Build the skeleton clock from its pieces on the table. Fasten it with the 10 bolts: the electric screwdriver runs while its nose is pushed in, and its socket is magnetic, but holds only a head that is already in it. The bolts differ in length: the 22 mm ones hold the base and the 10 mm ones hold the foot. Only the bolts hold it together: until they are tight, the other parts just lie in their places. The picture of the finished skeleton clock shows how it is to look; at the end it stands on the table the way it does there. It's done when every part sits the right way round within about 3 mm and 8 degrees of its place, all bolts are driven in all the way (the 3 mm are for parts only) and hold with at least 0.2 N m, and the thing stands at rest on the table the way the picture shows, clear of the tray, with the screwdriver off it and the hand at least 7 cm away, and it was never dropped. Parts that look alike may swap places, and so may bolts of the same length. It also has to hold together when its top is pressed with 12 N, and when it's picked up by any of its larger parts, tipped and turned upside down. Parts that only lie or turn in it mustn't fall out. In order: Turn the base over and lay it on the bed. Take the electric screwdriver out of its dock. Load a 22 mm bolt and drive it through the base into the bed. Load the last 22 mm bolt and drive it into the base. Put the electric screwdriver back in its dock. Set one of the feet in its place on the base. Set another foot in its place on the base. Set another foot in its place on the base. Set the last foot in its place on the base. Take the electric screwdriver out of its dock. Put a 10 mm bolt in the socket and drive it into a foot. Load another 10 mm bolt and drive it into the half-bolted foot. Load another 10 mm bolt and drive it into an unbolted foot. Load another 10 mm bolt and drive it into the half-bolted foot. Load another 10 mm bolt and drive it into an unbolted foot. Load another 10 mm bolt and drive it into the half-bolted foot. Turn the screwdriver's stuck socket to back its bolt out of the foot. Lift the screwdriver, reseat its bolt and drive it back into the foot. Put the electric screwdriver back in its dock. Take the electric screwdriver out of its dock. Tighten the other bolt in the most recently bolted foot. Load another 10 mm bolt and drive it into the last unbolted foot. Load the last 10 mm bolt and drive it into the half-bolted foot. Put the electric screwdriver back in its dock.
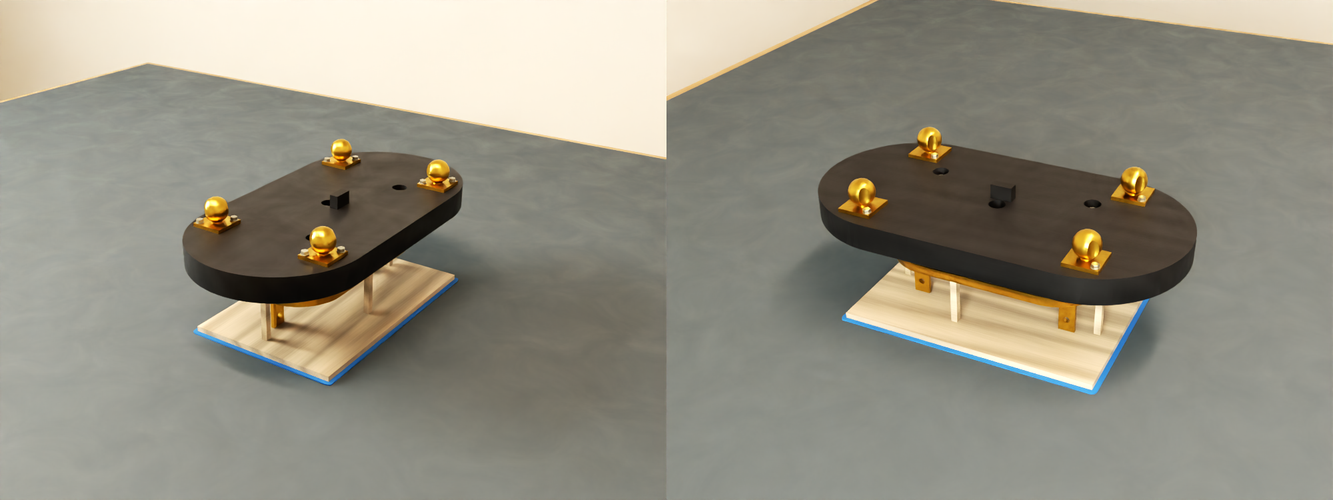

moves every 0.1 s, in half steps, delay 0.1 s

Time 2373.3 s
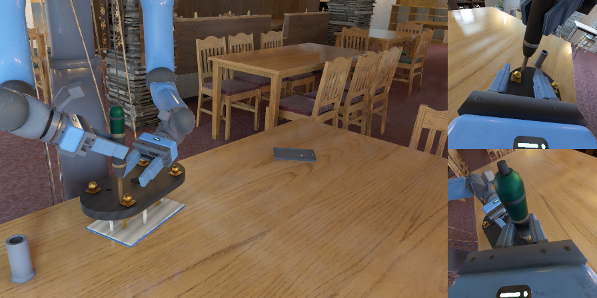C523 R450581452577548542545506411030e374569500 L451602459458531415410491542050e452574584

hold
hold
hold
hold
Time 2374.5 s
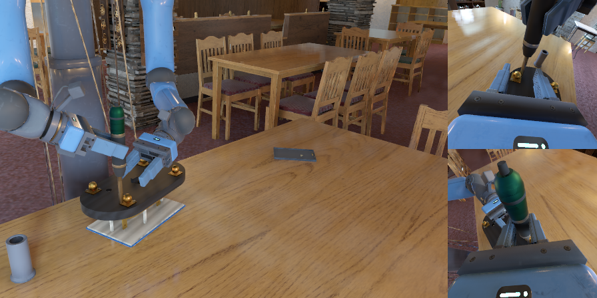C523 R449581452577548542545506411030e374569500 L451602459458531415410491542050e452574584

hold
hold
hold
hold
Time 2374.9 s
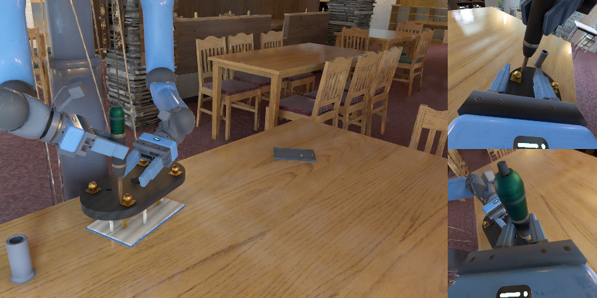C523 R450581452577548542545507411029e374569500 L451602459458531415410491542050e452574584

hold
hold
hold
hold
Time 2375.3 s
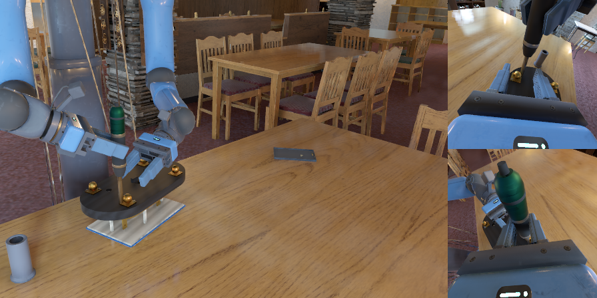C523 R450581452577548543545506411030e374569500 L451602459458531415410491542050e452574584

hold
hold
hold
hold
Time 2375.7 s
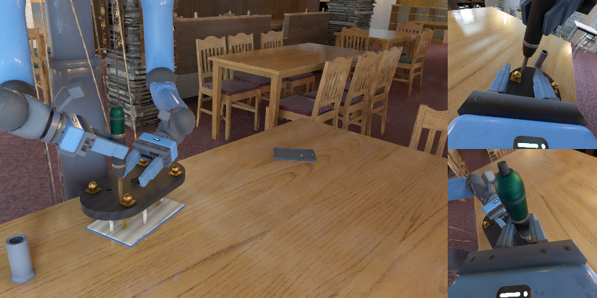C523 R450581452577548542545506411029e374569500 L451602459458531415410491542050e452574584

hold
hold
hold
hold
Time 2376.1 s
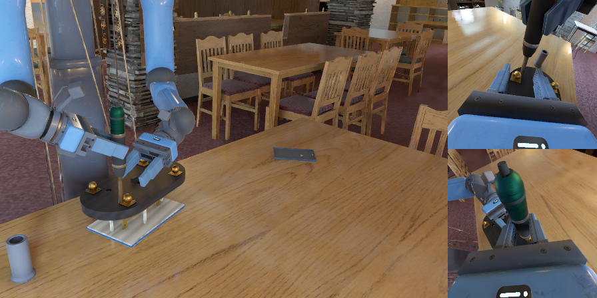C523 R450581452577548542545506411030e374569500 L451602459458531415410491542050e452574584

hold
hold
hold
hold
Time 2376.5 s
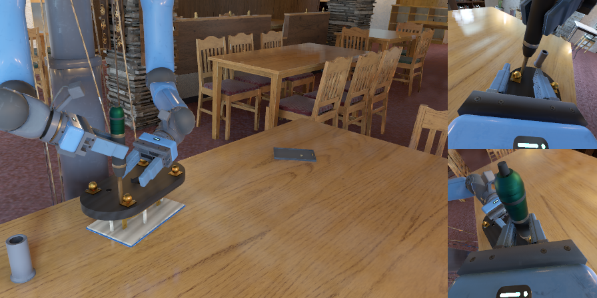C523 R449581452577548542545506411029e374569500 L451602459458531415410491542050e452574584

hold
hold
R500504502502500502522
hold
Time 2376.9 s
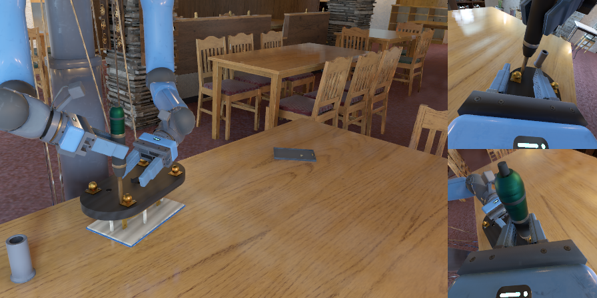C523 R450581452577548543545506411029e374569500 L451602459458531415410491542050e452574584

hold
hold
R500502502
hold
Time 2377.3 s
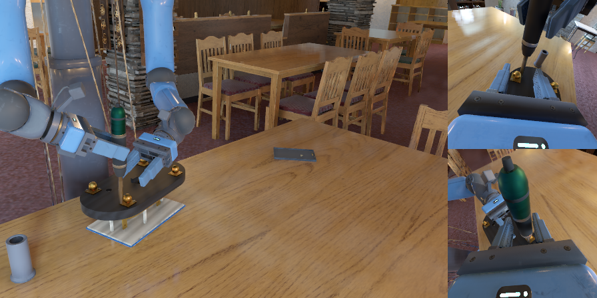C523 R450582453576548543545507411049e374569500 L451602459458531415410491542050e452574584

hold
hold
hold
R500508500
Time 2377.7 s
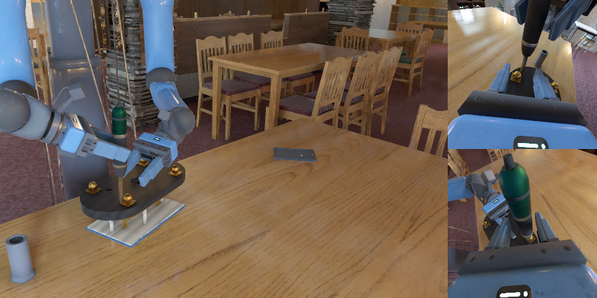C523 R450582453576548543545508411051e374569500 L451601459458531415410491542050e452574584

R498514500
R498518500
R498518500
R498518500
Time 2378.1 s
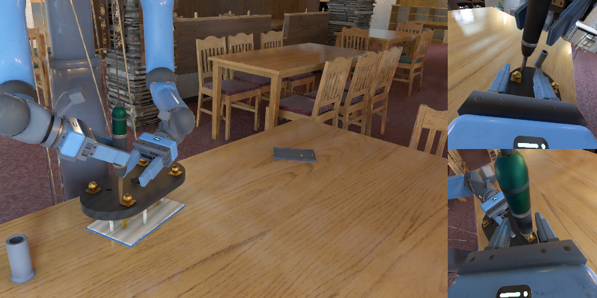C523 R449584453576548543545508411051e374569500 L451602459458531415410491542050e452574584

R498514500
R500508500
hold
R500500502
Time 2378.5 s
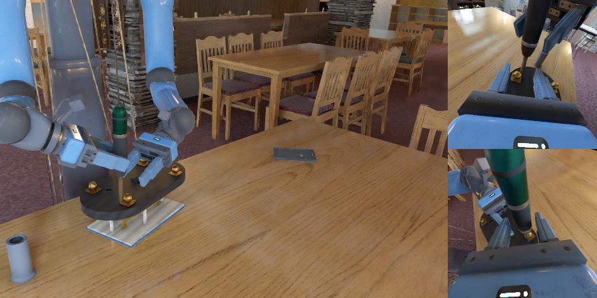C523 R449588453576548543545507411051e374569501 L451602459458531415410491542050e452574584

hold
hold
hold
hold
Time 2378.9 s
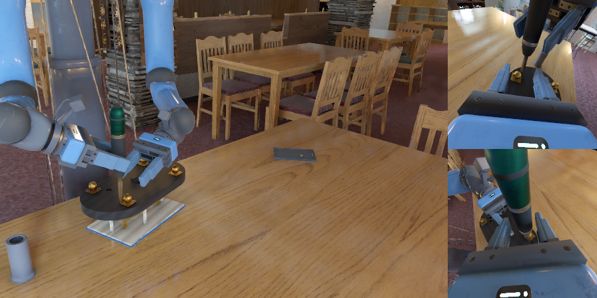C523 R449588453576548543545507411051e374569501 L451602459458531415410491542050e452574584

hold
hold
hold
hold
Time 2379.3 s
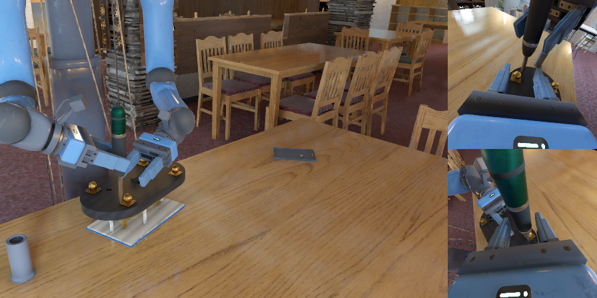C523 R449588453576548543545507411051e374569501 L451602459458531415410491542050e452574584

hold
hold
hold
hold
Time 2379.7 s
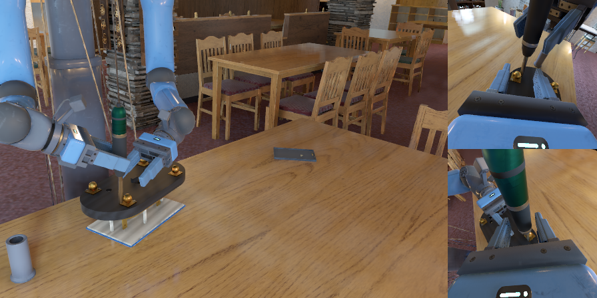C523 R449588453576548543545507411051e374569501 L451602459458531415410491542050e452574584

hold
hold
hold
hold
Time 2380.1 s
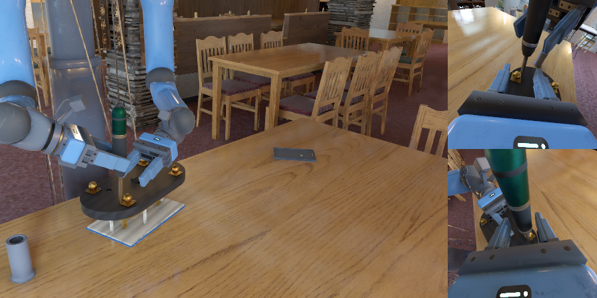C523 R449588453576548543545507411051e374569501 L451602459458531415410491542050e452574584

hold
hold
hold
hold
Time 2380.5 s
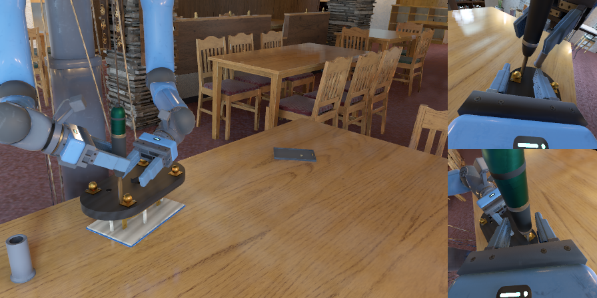C523 R449588453576548543545507411051e374569501 L451602459458531415410491542050e452574584

hold
hold
hold
hold
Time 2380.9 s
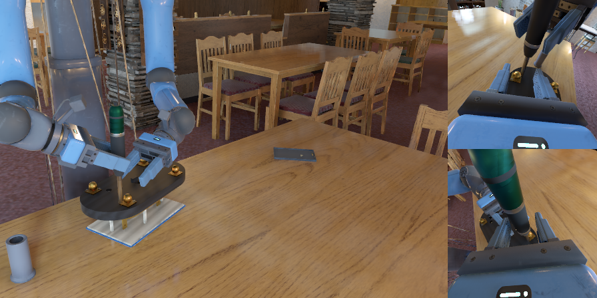C523 R449588453576548543545507411051e374569501 L451602459458531415410491542050e452574584

hold
hold
hold
hold
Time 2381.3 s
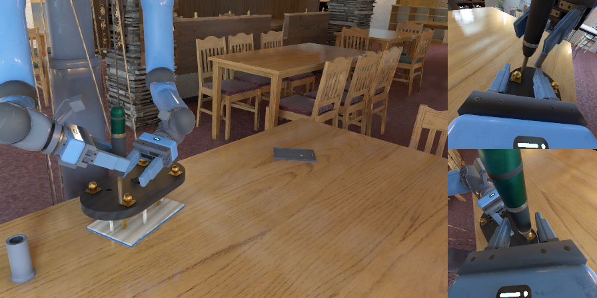C523 R449588453576548543545507411051e374569501 L451602459458531415410491542050e452574584

hold
hold
hold
hold
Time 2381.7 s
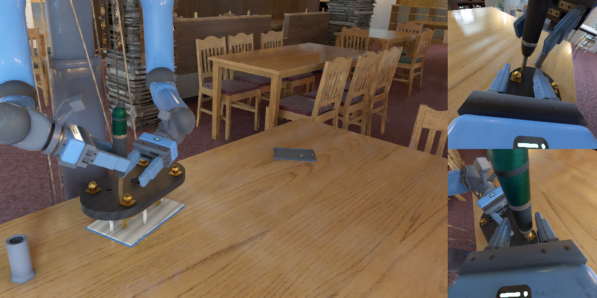C523 R449588453576548543545507411051e374569501 L451602459458531415410491542050e452574584

hold
hold
hold
hold
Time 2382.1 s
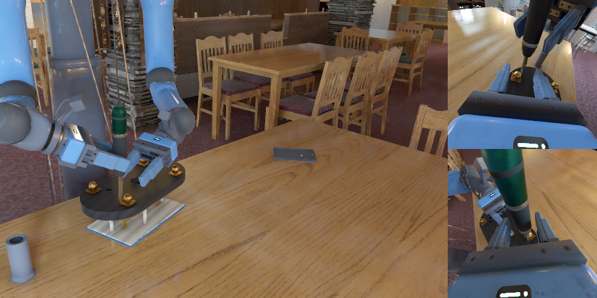C523 R449588453576548543545507411051e374569501 L451602459458531415410491542050e452574584

hold
hold
hold
hold
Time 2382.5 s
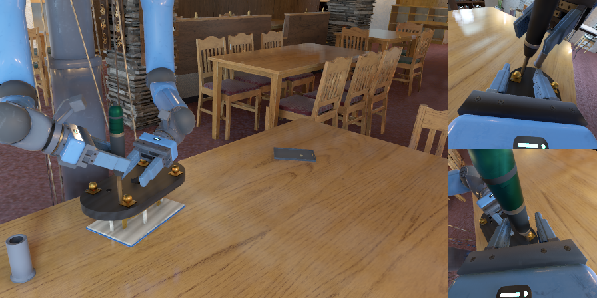C523 R449588453576548543545507411051e374569501 L451602459458531415410491542050e452574584

hold
hold
hold
hold
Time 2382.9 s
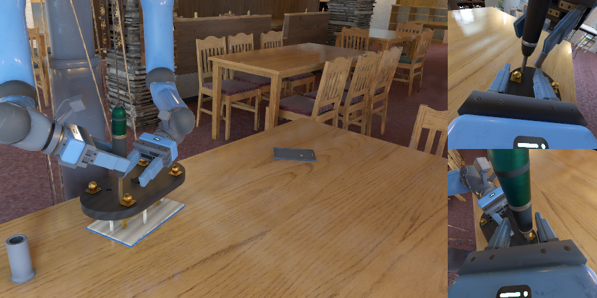C523 R449588453576548543545507411051e374569501 L451602459458531415410491542050e452574584

hold
hold
hold
hold
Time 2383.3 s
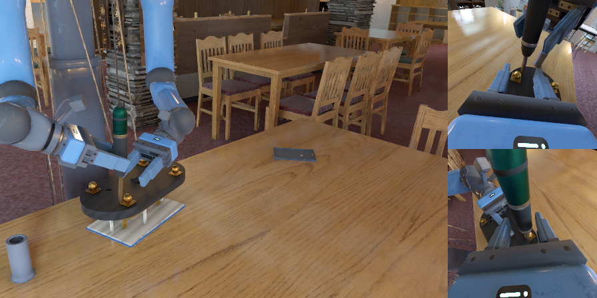C523 R449588453576548543545507411051e374569501 L451602459458531415410491542050e452574584

hold
hold
hold
hold
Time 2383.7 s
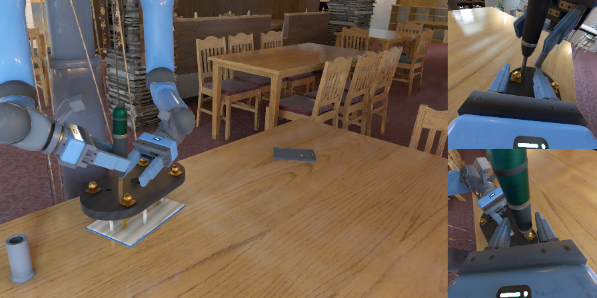C523 R449588453576548543545507411051e374569501 L451602459458531415410491542050e452574584

hold
hold
hold
hold
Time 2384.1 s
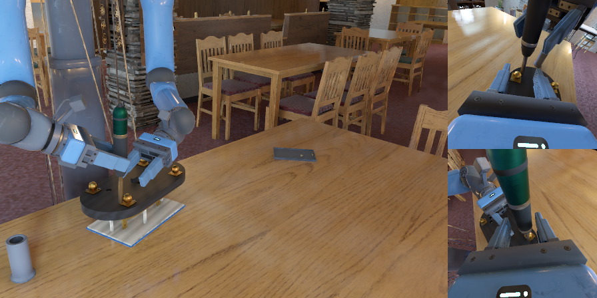C523 R449588453576548543545507411051e374569501 L451602459458531415410491542050e452574584

hold
hold
hold
hold
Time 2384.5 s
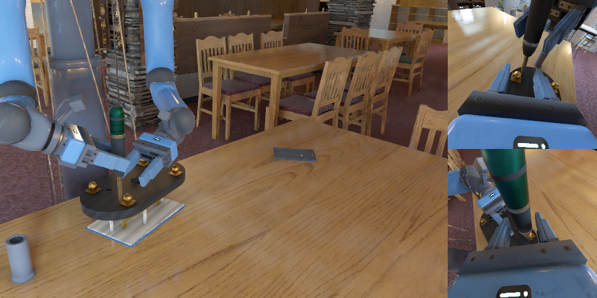C523 R449588453576548543545507411051e374569501 L451602459458531415410491542050e452574584

hold
hold
hold
hold
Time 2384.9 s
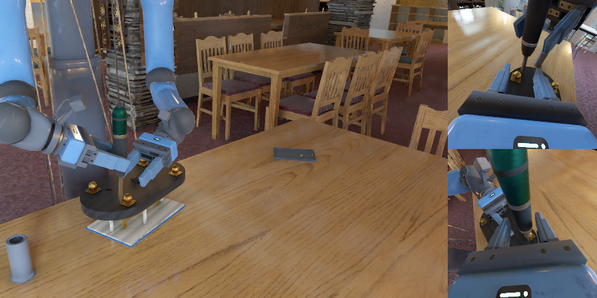C523 R449588453576548543545507411051e374569501 L451602459458531415410491542050e452574584

hold
hold
hold
hold
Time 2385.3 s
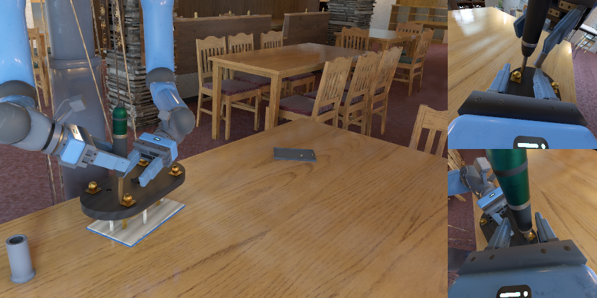C523 R449588453576548543545507411051e374569501 L451602459458531415410491542050e452574584

hold
hold
hold
hold
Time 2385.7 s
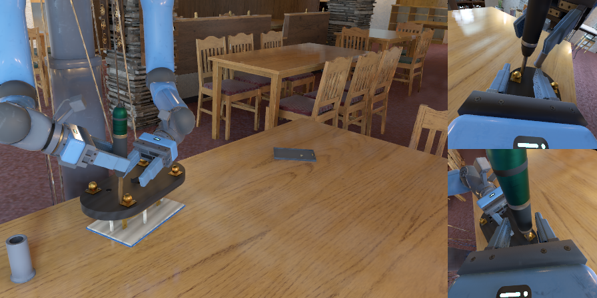C523 R449588453576548543545507411051e374569501 L451602459458531415410491542050e452574584

hold
hold
hold
hold
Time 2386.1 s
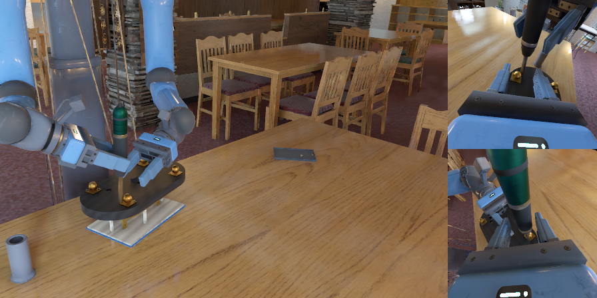C523 R449588453576548543545507411051e374569501 L451602459458531415410491542050e452574584

hold
hold
hold
hold
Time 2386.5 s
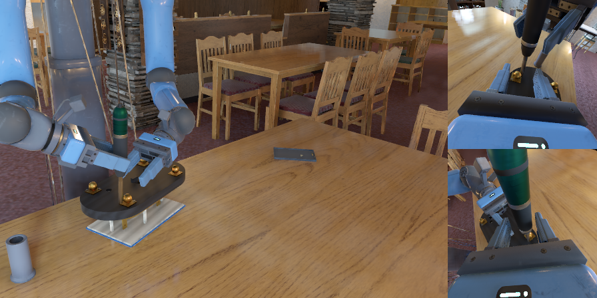C523 R449588453576548543545507411051e374569501 L451602459458531415410491542050e452574584

hold
hold
hold
hold
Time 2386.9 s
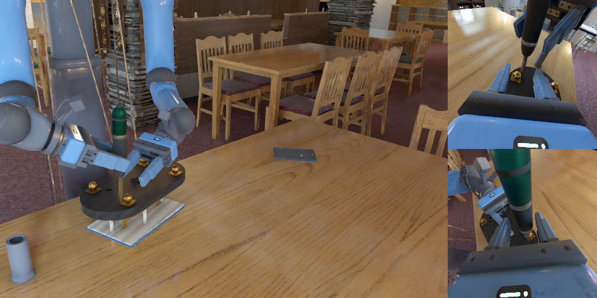C523 R449588453576548543545507411051e374569501 L451602459458531415410491542050e452574584

hold
hold
hold
hold
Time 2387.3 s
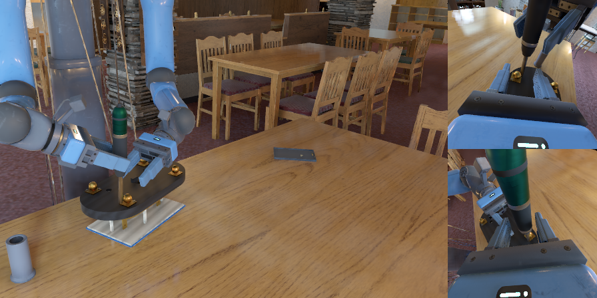C523 R449588453576548543545507411051e374569501 L451602459458531415410491542050e452574584

R500498498
R502498498500500502500
hold
R500500500
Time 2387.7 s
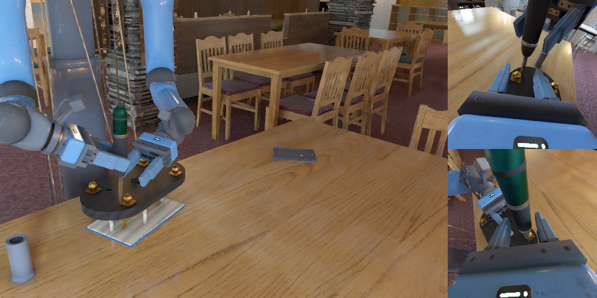C523 R449587453576548543545508411051e374569501 L451602459458531415410491542050e452574584

hold
R500500500500500502460
R500500500500500502460
R500500500500500500460
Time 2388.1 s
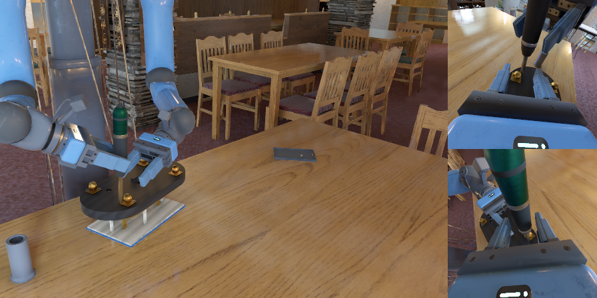C523 R449588453576549543545508411051e374569500 L451602459458531415410491542050e452574584

R500500500500500500460
R500500500500500500468
hold
R498500502
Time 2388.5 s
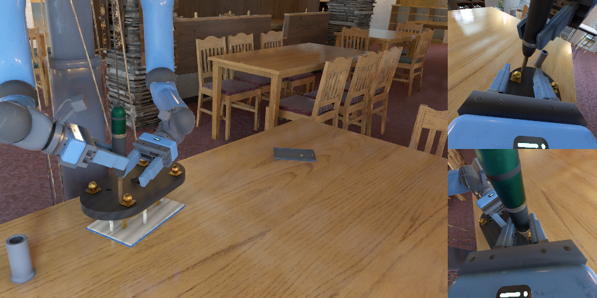C523 R449588452576549543545508411030e374569500 L451602459458531415410491542050e452574584

hold
hold
hold
hold
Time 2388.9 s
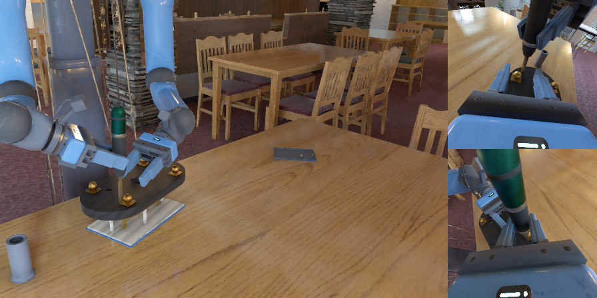C523 R449588452576549543545508411030e374569501 L451602459458531415410491542050e452574584

hold
hold
hold
hold
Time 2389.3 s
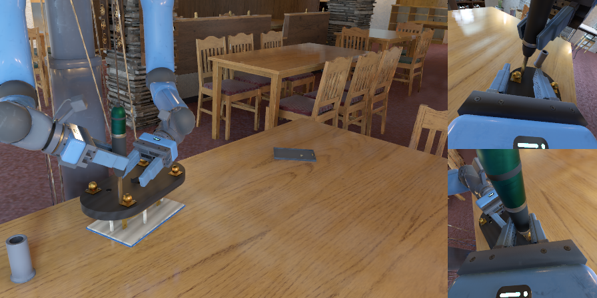C523 R449588452576549543545508411030e374569501 L451602459458531415410491542050e452574584

hold
hold
hold
hold
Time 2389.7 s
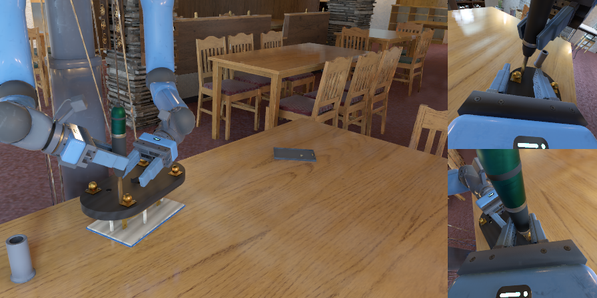C523 R449588452576549543545508411030e374569501 L451602459458531415410491542050e452574584

hold
hold
hold
hold
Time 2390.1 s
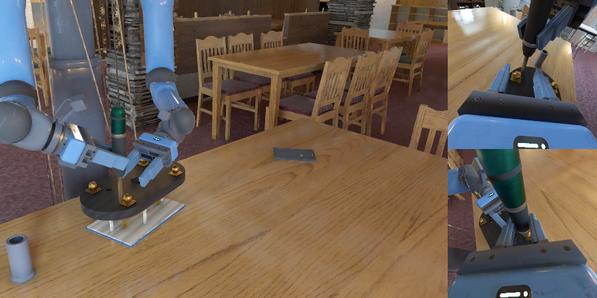C523 R449588452576549543545508411030e374569501 L451602459458531415410491542050e452574584

hold
hold
hold
hold
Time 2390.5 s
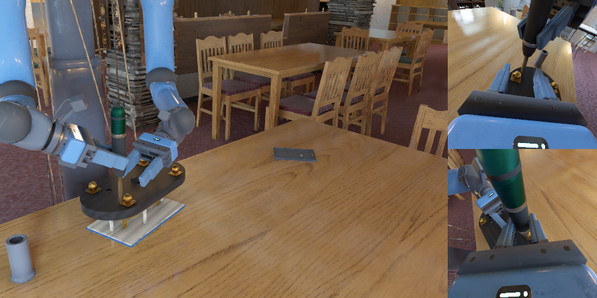C523 R449588452576549542545508411030e374569501 L451602459458531415410491542050e452574584

hold
hold
hold
hold
